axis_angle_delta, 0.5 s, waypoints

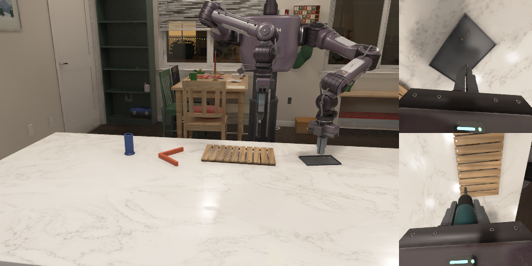R 527 -36 998, 0 -1 -100, -100 0 0, 33. L 493 220 815, 0 0 -100, 67 75 0, 2. Base. Camera 1772 -85 1273, -94 -15 -30, -16 99 0

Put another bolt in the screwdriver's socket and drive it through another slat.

right position: 0.0 0.0 0.1; gripper: 0.0
left position: 0.3 -4.3 2.3; rotation: 0.06 0.01 -1.00 57.6; gripper: 0.5
base: 0.0 0.0 0.0
